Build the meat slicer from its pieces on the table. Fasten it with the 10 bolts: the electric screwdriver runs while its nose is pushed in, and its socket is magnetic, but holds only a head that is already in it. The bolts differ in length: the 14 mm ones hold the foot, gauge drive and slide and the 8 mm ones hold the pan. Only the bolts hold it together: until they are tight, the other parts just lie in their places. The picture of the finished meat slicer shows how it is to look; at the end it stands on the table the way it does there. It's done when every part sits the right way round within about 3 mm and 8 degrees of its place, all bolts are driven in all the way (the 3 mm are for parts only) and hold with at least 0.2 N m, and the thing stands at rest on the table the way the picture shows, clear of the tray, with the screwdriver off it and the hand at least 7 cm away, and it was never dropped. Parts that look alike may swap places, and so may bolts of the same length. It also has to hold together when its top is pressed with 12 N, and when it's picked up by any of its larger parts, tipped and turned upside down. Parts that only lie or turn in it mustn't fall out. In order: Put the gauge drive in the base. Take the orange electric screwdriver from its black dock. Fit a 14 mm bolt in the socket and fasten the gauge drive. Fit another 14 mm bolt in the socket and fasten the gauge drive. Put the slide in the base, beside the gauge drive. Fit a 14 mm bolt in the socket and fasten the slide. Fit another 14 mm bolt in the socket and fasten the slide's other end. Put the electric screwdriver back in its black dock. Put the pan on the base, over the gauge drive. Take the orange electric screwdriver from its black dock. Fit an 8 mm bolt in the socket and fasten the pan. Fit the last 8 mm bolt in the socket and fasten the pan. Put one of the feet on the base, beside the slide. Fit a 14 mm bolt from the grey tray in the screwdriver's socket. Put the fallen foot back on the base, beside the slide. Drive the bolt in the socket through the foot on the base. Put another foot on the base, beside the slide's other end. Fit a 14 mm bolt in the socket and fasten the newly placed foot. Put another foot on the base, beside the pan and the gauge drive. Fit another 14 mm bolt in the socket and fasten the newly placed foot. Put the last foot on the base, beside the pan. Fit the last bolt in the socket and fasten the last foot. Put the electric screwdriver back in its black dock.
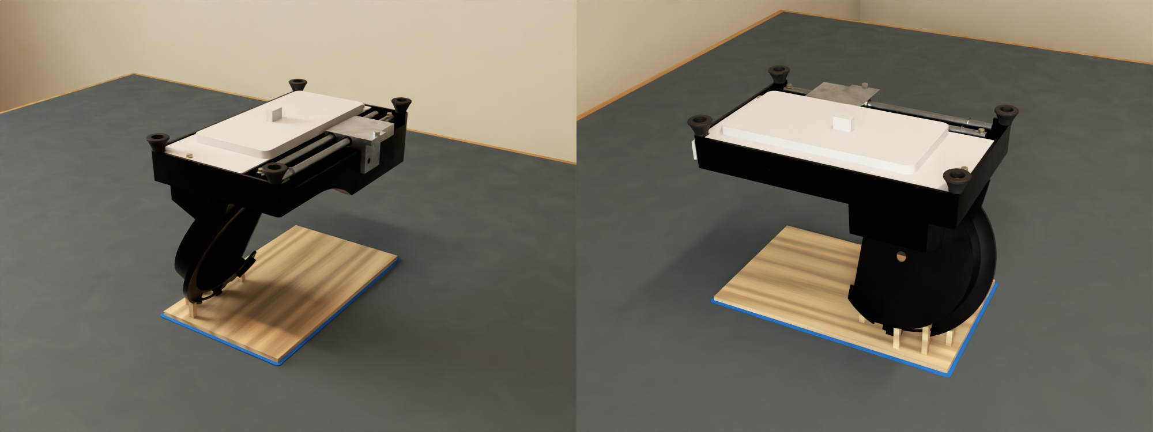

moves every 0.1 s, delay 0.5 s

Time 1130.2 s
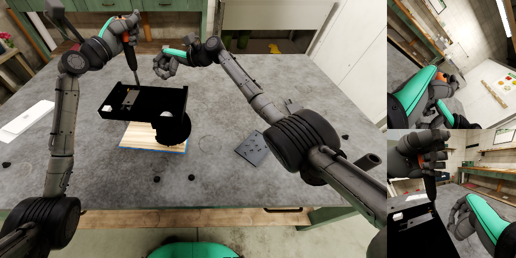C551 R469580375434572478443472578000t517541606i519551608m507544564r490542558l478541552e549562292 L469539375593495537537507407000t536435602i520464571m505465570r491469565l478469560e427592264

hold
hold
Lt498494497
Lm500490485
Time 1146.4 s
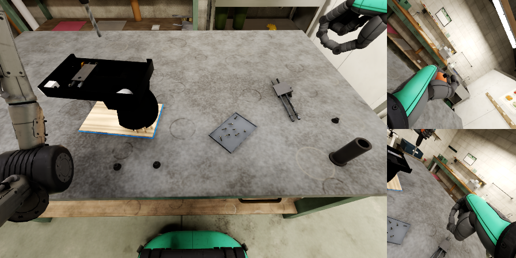C555 R571545336476591534448458574000t517541606i519551608m507544564r490542558l478541552e620560238 L448504378586492551551506414000t537435602i520464571m505465570r491469565l478468561e426575277

hold
Li501492484
hold
Lt498493496l500490488
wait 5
Li502492484
hold
Lt497494496
hold
Ri500497499
Rt501498504i499505508m499498507
Rt499484514i498523517m499502530r500500502l500500501 Ll500490487
Rt498462518i500542517m498523552 Lr501489489
Rt497457513i503546507m499559551r500499506l500499503
Rt500468503i505529499m500560529r500500504l501497504
Rt500483498i505512497m502539507r500500504l501498505 Lm501490485
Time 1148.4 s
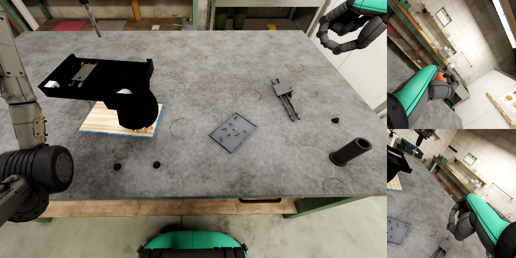C555 R571545336476591534447458574000t517541607i519552608m507544564r490542558l478541552e620560238 L448504378586492551551506414000t536434601i520464571m505465570r491469565l478469560e426575277

Rt500491498m502514499r500500502
Ri502502499r500500502l500501503 Lr499489489
Rr500499501
Rr500499501l500500501 Ll500489488
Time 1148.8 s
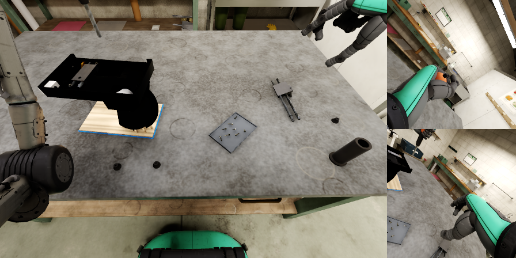C555 R571545336476591534447458574086t515497625i521602625m505593626r490541563l478540555e620560238 L448504378586492551551506414000t536434601i520464571m505465570r492469565l478469560e426575277

hold
Lm500490485
hold
Lt497495497
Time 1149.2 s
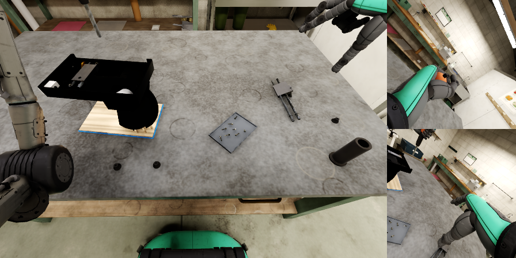C555 R571545336476591534447458574096t515488623i523602626m507606625r490541565l479539559e620560238 L448504378586492551551506414000t536434601i520464571m506465570r492469565l478469560e426575277

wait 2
Li503492484
hold
Rt500501500i500502499m500499500
R502502497500503500500
R505507493499508501500t500509503i500497501m500494501r500500499l500500499 Lt498494497
R509514486497515501500t500515504i500495501m500491501r500500497l501500497
R512520481496521501500t500516503i500494500m500491500 Li502492484
R515524479495526502500t500515502i500494500m500492500r500500497l501501497
R516526480495529503500t500513501i500494500m500493500r500500497l501500497
R515527488495530502500t500504500i500497500m500496500l500500498
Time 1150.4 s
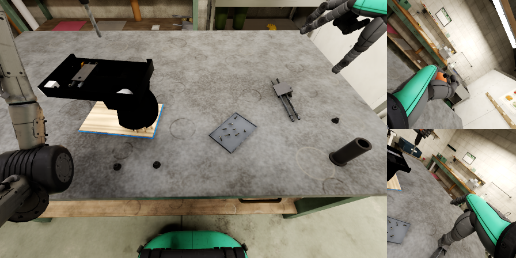C555 R572546335477591535450458576096t515489623i523599626m507606625r490540566l479539560e620561238 L448504378586492551551506414000t536435602i520464571m506465570r491469565l478469560e426575277

R512526500494530502500t500499499i500499499r500501497l500500498
R507525515494530502500t500494498i500502499m500501499r500501497l500500498e505492516
R504524527494530502500t499485497i500506498m500504499r500500506l500500505 Ll499490488
R505524532494530502500t499489498i500505499r500499505l500500504e500490545
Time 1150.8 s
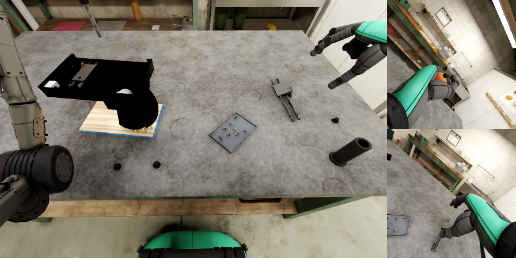C555 R578555328485592535479462590070t515508627i523592627m507594626r490540562l479539556e618568227 L448504378586492551551507414000t537435602i520464571m506465570r491469565l478469560e426575277

R507524533495530502500t500495499i500502500m500501500l500500503 Lm500490485
R506524534495530502500r500500502l500500502
R505524534495530501500r500500502 Lt497493496i501492484
R504524535495530501500t500503500i500499500m500498500l500500501
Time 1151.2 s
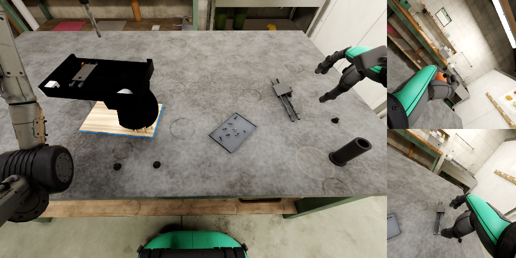C555 R583567330496595532522470593068t515508626i523590626m507592625r490541559l479539554e616571225 L448504378586492551551507414000t537435602i520464571m506465570r491469565l478469560e426575277

R504523536495530502500t500507501i500497500m500496500r500500499l500500499
R504523537495530502500t500512501i500494500m500494500r500500497l501500497
R505523537495529502500t500514500i500493500m500493500
R505522534495528501500t500508500r500500497l501501497
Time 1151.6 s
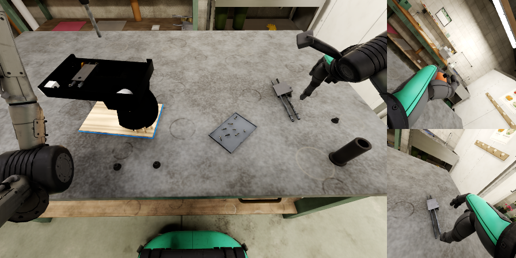C555 R586577344505597523562479576079t515500624i523594626m507594625r490540565l479539559e612571245 L448504378586492551551506415000t537435602i520464571m505465570r491469565l478469560e426575277

R505520532496526501500t500492499i500502500m500502500r500500502l500500502
R504516526497521501500r500500502l500500502
R502511518498515501500r500501503 Li502492484
R501505511499509500500r500500502l500500502
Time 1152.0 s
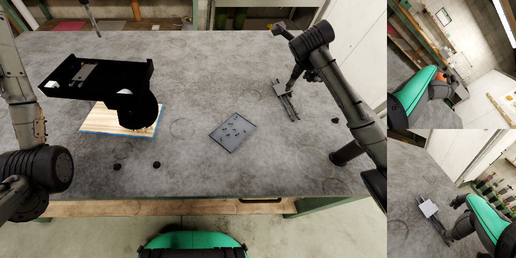C555 R589589361509599510592488538061t515511625i523588626m507588625r490540563l479539557e590573271 L448504378586492551551506415000t536435602i519464571m505465570r491469565l478469560e426575277

R500501504t500499500l500500501
hold
R500499499500500500500
R500499500 Ll500489489
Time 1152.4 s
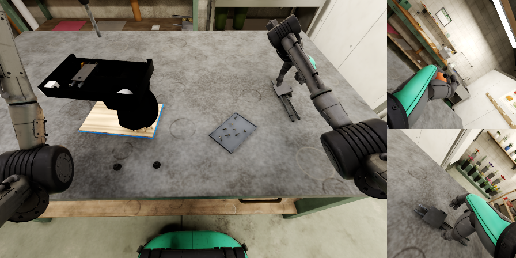C555 R591597371509600501599491510069t515505625i523589626m507589625r490540564l479539558e577566283 L448504378586492551552506415000t536435602i519464571m505465570r491469565l478469560e426575276

hold
hold
hold
hold
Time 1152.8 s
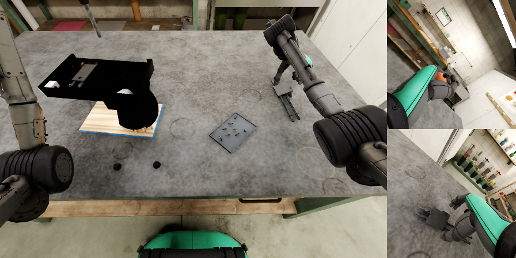C555 R591598373509600500599491505071t515503624i523590626m507590625r490540566l479539559e572562287 L448504378586492551551506414000t536435602i520464571m505465570r491469565l478469560e426575277

Lr500489490
hold
Ll500490488
hold
Lt497494496
hold
Ll499490488
hold
hold
Li503492484
hold
hold
Lr500490489
hold
Lt498494497
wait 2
Li502492484l500490487
R501501499
R501504499
R502509499
R502515499
R503519499
R503519499501500500500
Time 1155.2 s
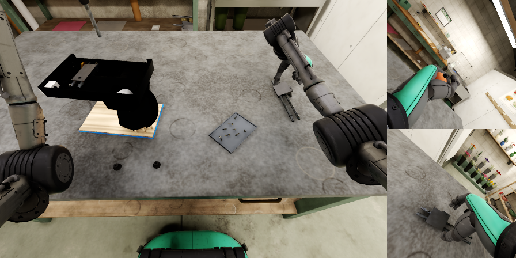C555 R591597373509600500599491505071t515503624i523590626m507590625r490540566l479539559e572561287 L448504378586492551551506414000t537435602i520464571m505465570r491469565l478469560e426575277

R503518498
R502514498 Ll500489488
R501509499
R501506499 Lr500489490
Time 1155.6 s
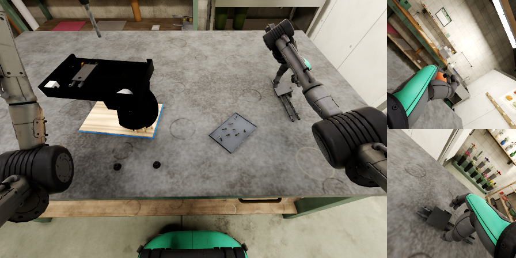C555 R591602373509600500599491505071t515503624i523590626m507590625r490540566l479539559e572563286 L448504378586492551551506414000t537435602i520464571m505465570r491469565l478469560e426575277

hold
R500501499 Li501492484
Rt500502500m500498500
Rt500505500i500497500m500495500
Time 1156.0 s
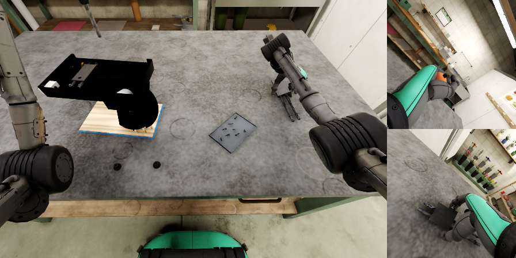C555 R593609372509600501599491504071t515503624i523590626m507590625r490540566l479539559e572565285 L448504378586492551551506414000t537435602i520464571m505465570r491469565l478469560e426575277

hold
Rt500505500i500497500m500495500
Rt500505500i500497500m500495500
Rt500505500i500497500m500495500
Rt500506500i500496500m500495500
